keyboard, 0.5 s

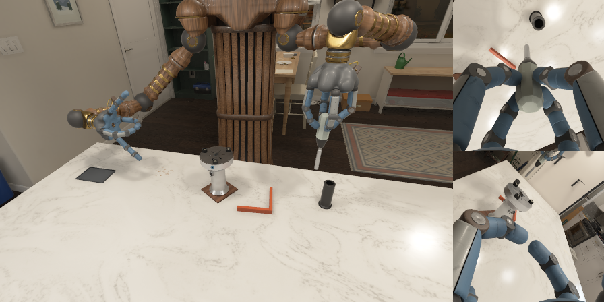R -380 419 861, 96 8 -28, -28 0 -96, 8, tips 0 -14 163, 145 0 158, 0 14 163, -146 0 158. L 288 332 671, -2 100 -4, 98 1 -19, 27, tips 0 22 178, 21 -4 176, -6 -25 178, -25 4 178. Base. Camera 1434, -2 53 85, 100 5 0

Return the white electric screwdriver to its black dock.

L> d53 f32 s4 x15 thumb 1 0 -1 index 0 -1 1
